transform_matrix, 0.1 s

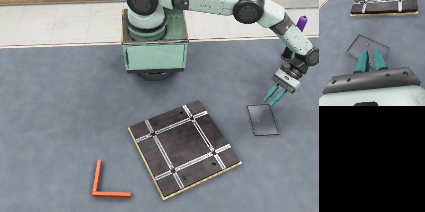R 277 445 67, 47 -60 -64, -79 -62 0, 20. Camera 1001 -31 1071, -58 3 -81, 5 100 0
matrix: 0.393 -0.788 0.474 0.277 -0.505 -0.616 -0.605 0.445 0.768 -0.001 -0.640 0.067; gripper: 0.020

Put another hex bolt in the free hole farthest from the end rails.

matrix: 0.334 -0.788 0.516 0.276 -0.425 -0.615 -0.664 0.446 0.841 0.003 -0.540 0.054
